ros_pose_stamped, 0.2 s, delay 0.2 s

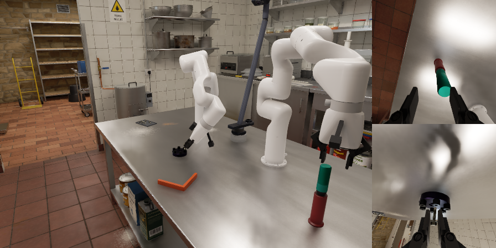R 384 21 71, 38 -50 -78, 70 70 -11, 13. L 303 737 254, 0 0 -100, 34 -94 0, 56. Camera 1022 1076 584, -48 -82 -31, -86 51 -2
right_pose: {position: {x: 0.3842, y: 0.0214, z: 0.0706}, orientation: {x: 0.344, y: 0.879, z: -0.172, w: 0.283}}
right_gripper: {position: 0.0131}
left_pose: {position: {x: 0.3032, y: 0.7373, z: 0.2539}, orientation: {x: 0.985, y: 0.174, z: -0.001, w: 0.001}}
left_gripper: {position: 0.0564}

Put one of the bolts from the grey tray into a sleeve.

right_pose: {position: {x: 0.3841, y: 0.0214, z: 0.0660}, orientation: {x: 0.344, y: 0.879, z: -0.172, w: 0.283}}
right_gripper: {position: 0.0000}
left_pose: {position: {x: 0.3032, y: 0.7373, z: 0.2539}, orientation: {x: 0.985, y: 0.174, z: 0.000, w: 0.001}}
